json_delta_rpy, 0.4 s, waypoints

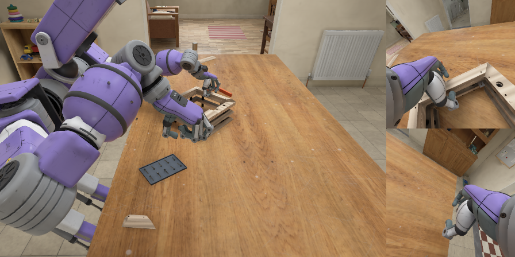R 471 -222 273, 0 0 -100, 99 -17 0, 26, tips 16 18 106, 16 75 107, 6 44 74, -10 40 66. L 593 387 93, 16 -16 -97, -67 -74 1, 26, tips 16 -18 107, 16 -76 107, 6 -43 74, -10 -40 66. Base. Camera 476 -713 638, 2 83 -56, 100 -2 1

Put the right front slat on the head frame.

{"right": {"grip": 0.28, "thumb": {"thumb_x": -0.9, "thumb_y": 0.2, "thumb_z": 0.0}, "index": {"index_x": -0.3, "index_y": -0.2, "index_z": 0.0}, "middle": {"middle_x": 0.0, "middle_y": 0.5, "middle_z": -0.2}, "ring": {"ring_x": -0.1, "ring_y": 0.5, "ring_z": -0.3}}, "left": {"position": {"x": -36.3, "y": 33.4, "z": 57.5}, "rotation": {"roll": 9.0, "pitch": 9.5, "yaw": 0.7}, "thumb": {"thumb_x": -0.1, "thumb_y": 0.0, "thumb_z": 0.1}, "index": {"index_x": -0.3, "index_y": -0.3, "index_z": 0.0}, "middle": {"middle_x": 0.0, "middle_y": 0.0, "middle_z": 0.1}, "ring": {"ring_x": 0.0, "ring_y": 0.0, "ring_z": 0.2}}, "base": {"forward": 0.0, "left": 0.1, "turn_left": 0.0}}
